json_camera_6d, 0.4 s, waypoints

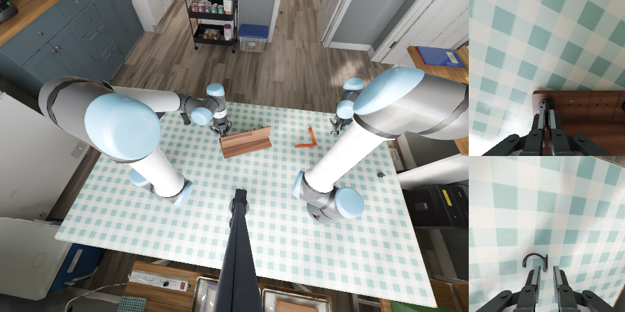R 638 -175 946, 29 57 77, 95 -10 -28, 18. L -69 -129 914, 5 57 82, 96 -24 11, 5. Camera 842, 0 -42 -91
{"right": {"position": [0.638, -0.175, 0.946], "rotation": [0.082, -0.815, 0.574, 0.954, -0.102, -0.280], "gripper": 0.018}, "left": {"position": [-0.069, -0.129, 0.914], "rotation": [-0.258, -0.785, 0.563, 0.965, -0.240, 0.108], "gripper": 0.005}}

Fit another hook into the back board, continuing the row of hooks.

{"right": {"position": [0.642, -0.166, 0.957], "rotation": [0.083, -0.815, 0.573, 0.954, -0.101, -0.281], "gripper": 0.018}, "left": {"position": [-0.069, -0.127, 0.919], "rotation": [-0.258, -0.786, 0.562, 0.965, -0.240, 0.107], "gripper": 0.000}}
